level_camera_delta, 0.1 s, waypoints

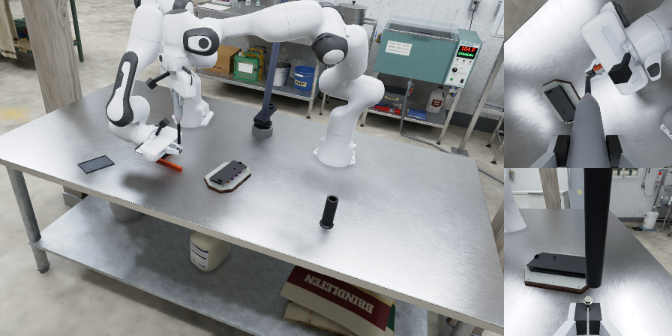R -217 734 1228, 92 14 -35, -36 0 -93, 2. L -209 524 1221, 0 100 -1, -56 0 83, 32. Camera 842, 5 54 84, 100 -8 0

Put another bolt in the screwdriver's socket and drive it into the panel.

R500500500500500500498 L500499500499500500468
